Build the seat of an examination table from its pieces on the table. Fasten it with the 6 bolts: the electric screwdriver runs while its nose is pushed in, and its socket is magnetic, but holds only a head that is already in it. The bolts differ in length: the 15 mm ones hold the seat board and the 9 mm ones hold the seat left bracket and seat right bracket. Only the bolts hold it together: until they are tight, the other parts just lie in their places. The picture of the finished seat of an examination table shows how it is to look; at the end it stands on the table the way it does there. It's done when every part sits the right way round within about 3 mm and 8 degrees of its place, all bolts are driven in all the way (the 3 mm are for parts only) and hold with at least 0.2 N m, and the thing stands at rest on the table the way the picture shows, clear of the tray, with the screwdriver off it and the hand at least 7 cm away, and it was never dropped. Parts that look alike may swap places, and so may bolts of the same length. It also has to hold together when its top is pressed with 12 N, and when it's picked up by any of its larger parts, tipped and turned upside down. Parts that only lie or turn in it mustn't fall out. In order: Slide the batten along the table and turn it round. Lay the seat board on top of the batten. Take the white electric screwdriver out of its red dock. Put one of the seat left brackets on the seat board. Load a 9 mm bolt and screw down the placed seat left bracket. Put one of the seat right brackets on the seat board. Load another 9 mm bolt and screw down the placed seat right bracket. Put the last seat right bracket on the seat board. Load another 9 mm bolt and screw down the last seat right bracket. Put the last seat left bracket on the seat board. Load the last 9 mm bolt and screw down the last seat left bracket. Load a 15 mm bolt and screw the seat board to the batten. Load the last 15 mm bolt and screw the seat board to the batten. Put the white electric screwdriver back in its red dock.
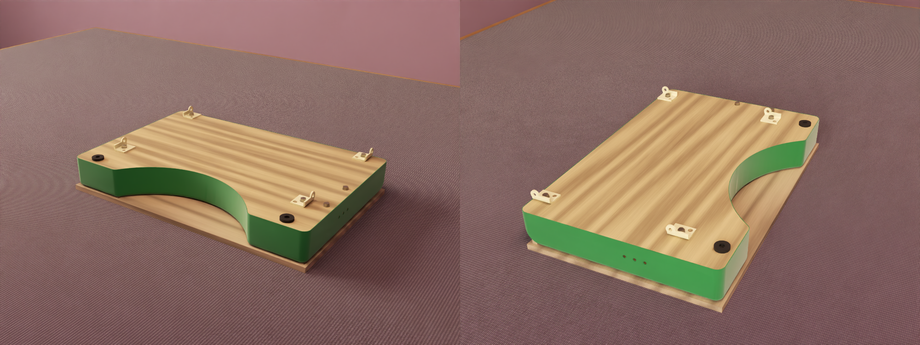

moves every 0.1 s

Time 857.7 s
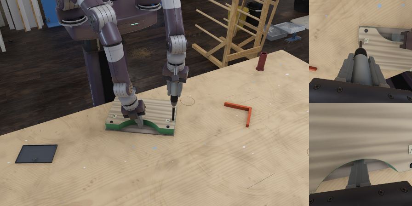C538 R484718488527595515596474495000e452599501 L520677489500600504403499525032e509568532

hold
hold
hold
hold
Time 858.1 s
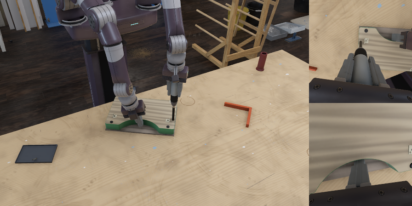C538 R484718488527595515596474495000e452599501 L520677489500600504403499525032e509568532

hold
hold
hold
hold
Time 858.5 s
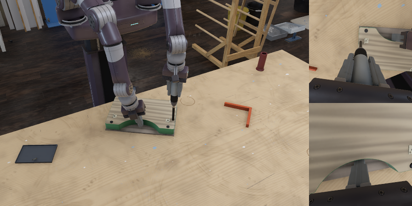C538 R484718488527595515596474495000e452599501 L520677489500600504403499525032e509568532

hold
hold
hold
hold
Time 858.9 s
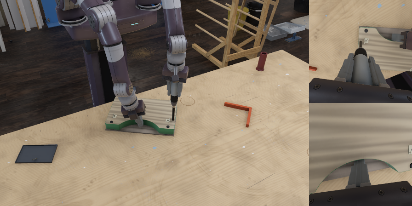C538 R484718488527595515596474495000e452599501 L520677489500600504403499525032e509568532

hold
hold
hold
hold
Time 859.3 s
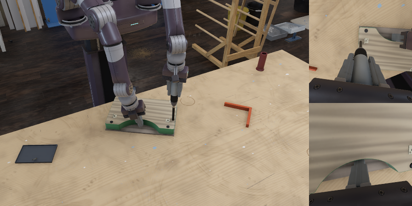C538 R484718488527595515596474495000e452599501 L520677489500600504403499526032e509568532

hold
hold
hold
hold
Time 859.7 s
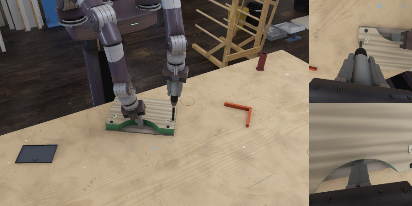C538 R484718488527595515596474495000e452599501 L520677489500600504403499526032e509568532

hold
hold
hold
hold
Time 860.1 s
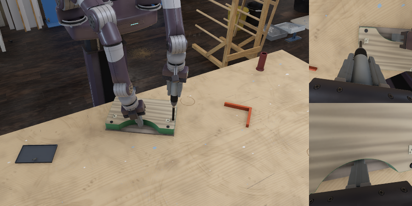C538 R484718488527595515596474495000e452599501 L520677489500600504403499526032e509568532

hold
hold
hold
hold
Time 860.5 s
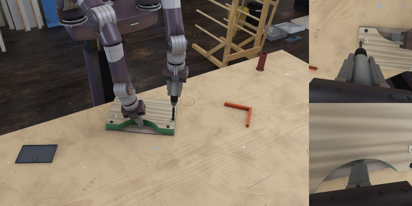C538 R484718488527595515596474495000e452599501 L520677489500600504403499525032e509568532

hold
R500505506 L501499500
R500504505
R500502505 L501499501
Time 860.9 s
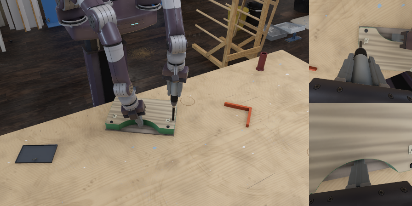C538 R484718488527595515596474495000e452599501 L520677489500600504403499526032e509567532

R500500504
R500498503
R500496501
R500494500
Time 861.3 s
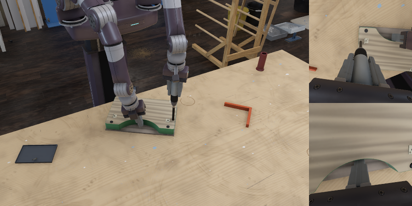C538 R484718488526595515597474495000e452598501 L520677489500600504403499525032e509567532

R501493500
R500496500
hold
hold
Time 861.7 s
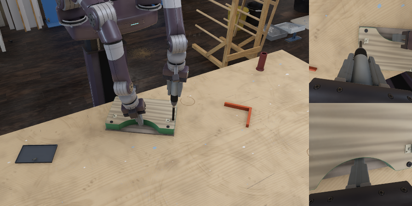C538 R484716488526595515596474495000e452597501 L520677490500600503403499525032e509567532

R500499501
hold
hold
hold
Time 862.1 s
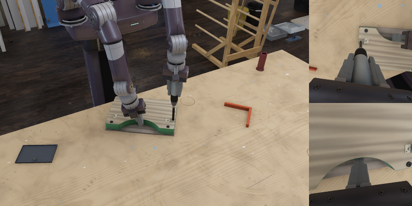C538 R484716488526595515596474495000e452597501 L520677489500600503403499525032e509567532

hold
hold
hold
hold
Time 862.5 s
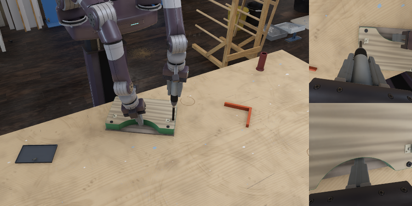C538 R484716488526595515596474495000e452597501 L520677489500600503403499525032e509567532

hold
hold
hold
hold
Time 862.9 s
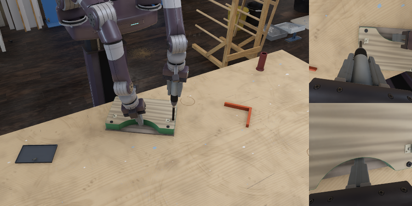C538 R484716488526595515596474495000e452597501 L520677489500600503403499525032e509567532

hold
hold
hold
hold
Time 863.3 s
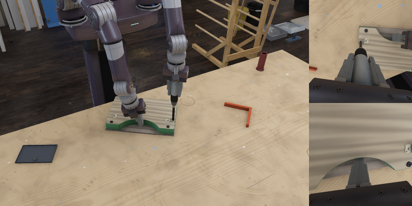C538 R484716488526595515596474495000e452597501 L520677489500600503403499525032e509567532

hold
hold
hold
hold
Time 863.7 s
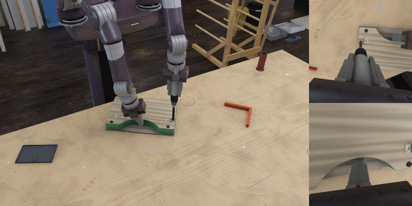C538 R484716488526595515596474495000e452597501 L520677489500600503403499525032e509567532

hold
hold
hold
hold
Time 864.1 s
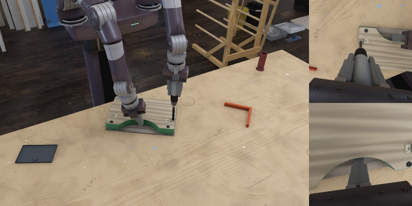C538 R484716488526595515596474495000e452597501 L520677489500600503403499525032e509567532

hold
hold
hold
hold
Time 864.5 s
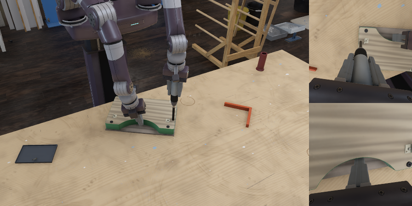C538 R484716488526595515596474495000e452597501 L520677489500600503403499525032e509567532

hold
hold
hold
hold
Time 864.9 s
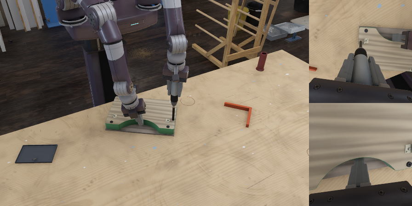C538 R484716488526595515596474495000e452597501 L520677489500600503403499525032e509567532

hold
hold
hold
hold
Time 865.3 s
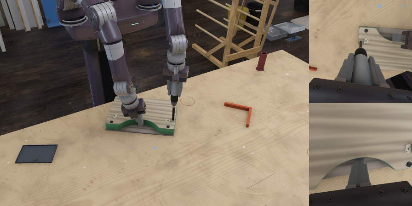C538 R484716488526595515596474495000e452597501 L520677489500600503403499525032e509567532

hold
hold
hold
hold
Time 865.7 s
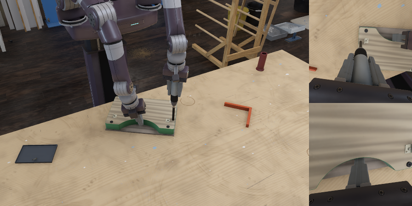C538 R484716488526595515596474495000e452597501 L520677489500600503403499525032e509567532

hold
hold
hold
hold
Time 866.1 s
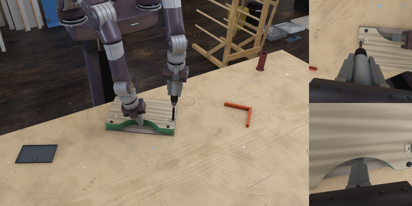C538 R484716488526595515596474495000e452597501 L520677489500600503403499525032e509567532

hold
hold
hold
hold
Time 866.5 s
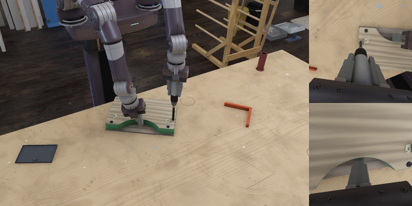C538 R484716488526595515596474495000e452597501 L520677489500600503403499525032e509567532

hold
hold
hold
hold
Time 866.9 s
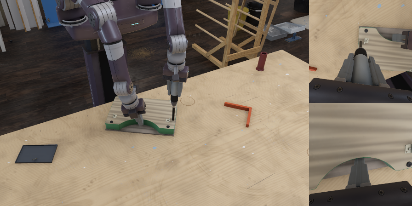C538 R484716488526595515596474495000e452597501 L520677489500600503403499525032e509567532

hold
hold
hold
hold
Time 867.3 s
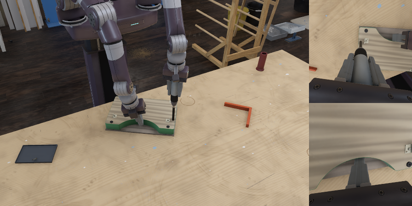C538 R484716488526595515596474495000e452597501 L520677489500600503403499525032e509567532

hold
hold
hold
hold
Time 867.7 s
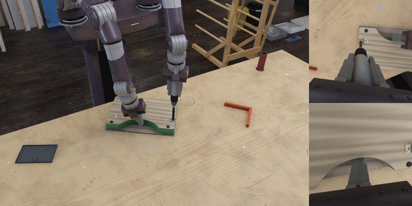C538 R484716488526595515596474495000e452597501 L520677489500600503403499525032e509567532

hold
hold
hold
hold
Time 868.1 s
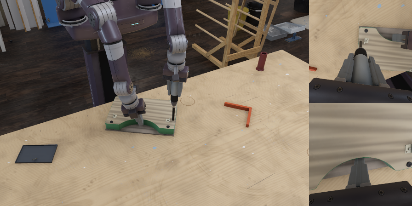C538 R484716488526595515596474495000e452597501 L520677489500600503403499525032e509567532

hold
hold
hold
hold
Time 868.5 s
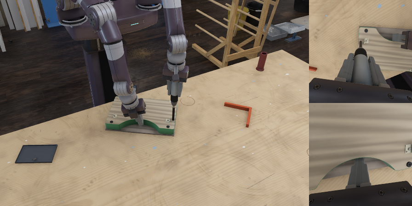C538 R484716488526595515596474495000e452597501 L520677489500600503403499525032e509567532

hold
hold
hold
L499499501
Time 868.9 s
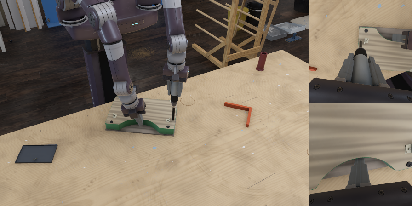C538 R484716488526595515596474495000e452597501 L520677489500600503403499525032e509567532

L499498501
hold
hold
hold
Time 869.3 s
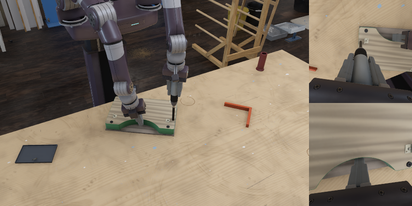C538 R484716488526595515596474495000e452597501 L520677490500600503403500526032e509567533

hold
hold
hold
hold
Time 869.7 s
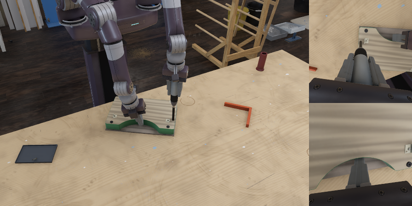C538 R484716488526595515596474495000e452597501 L520677490500600503403500525032e509567533

hold
hold
hold
hold
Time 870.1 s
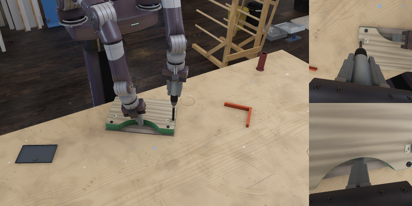C538 R484716488526595515596474495000e452597501 L520677490500600503403500525032e509567533

hold
hold
hold
hold
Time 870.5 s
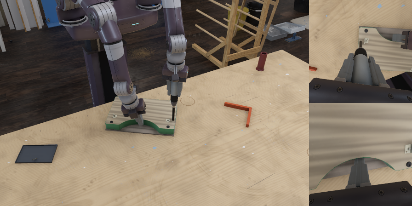C538 R484716488526595515596474495000e452597501 L520677490500600503403500525032e509567533

hold
hold
hold
hold
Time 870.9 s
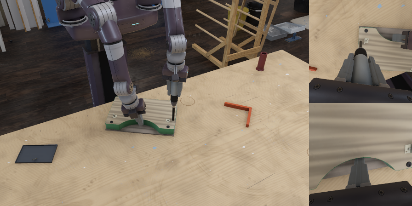C538 R484716488526595515596474495000e452597501 L520677490500600503403500525032e509567533

hold
hold
hold
hold
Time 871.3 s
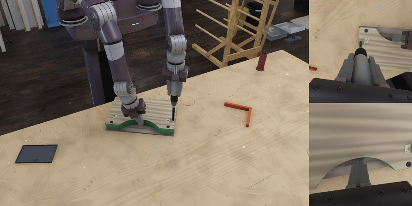C538 R484716488526595515596474495000e452597501 L520677490500600503403500525032e509567533

hold
hold
hold
hold
